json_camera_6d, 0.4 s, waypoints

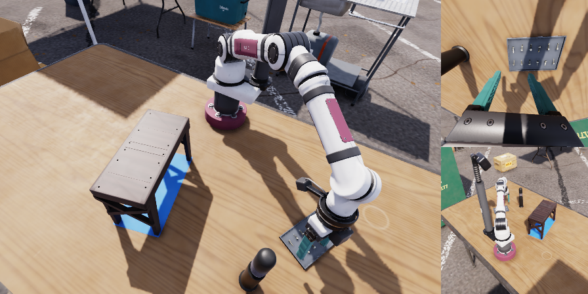R 220 238 528, 0 74 67, 90 -29 32, 60. Camera 619, 7 -65 -76
{"arm": {"position": [0.220, 0.238, 0.528], "rotation": [-0.432, -0.605, 0.668, 0.902, -0.288, 0.323], "gripper": 0.060}}

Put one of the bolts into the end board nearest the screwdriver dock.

{"arm": {"position": [0.284, 0.271, 0.560], "rotation": [-0.543, -0.510, 0.667, 0.838, -0.378, 0.393], "gripper": 0.060}}
